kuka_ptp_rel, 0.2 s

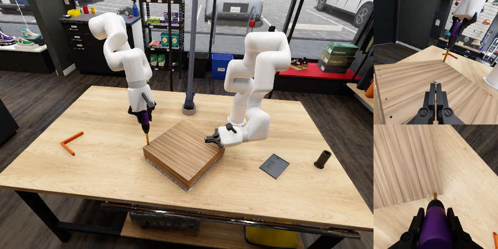R joints 64 -24 -38 133 -15 56 -9, 450 -168 265, 16 13 -98, 68 -73 1, 36. L joints 2 12 -9 148 95 85 -143, 439 141 157, 23 -97 -9, -93 -24 29, 2. Camera 1147 87 807, -78 -7 -63, -11 99 3

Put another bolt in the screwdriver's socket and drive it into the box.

R: PTP_REL {A1 0.51, A2 0.37, A3 1.28, A4 -2.66, A5 0.74, A6 2.54, A7 0.33}
R: GRIP(0.0)
L: GRIP(0.0)
